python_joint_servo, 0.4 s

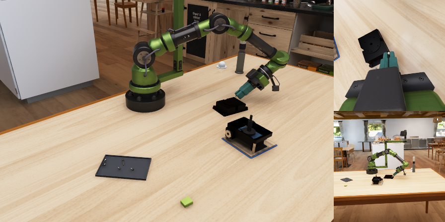R joints -55 63 -4 60 -51 132 127, 259 307 38, -37 -65 -66, -85 53 -4, 6. Camera 875 -647 553, -66 58 -48, 66 75 0
arm.servo_j([-0.957, 1.102, -0.074, 1.056, -0.884, 2.297, 2.209])
arm.gripper.move(0.006)

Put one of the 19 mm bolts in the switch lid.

arm.servo_j([-0.957, 1.110, -0.074, 1.055, -0.877, 2.287, 2.216])
arm.gripper.move(0.004)
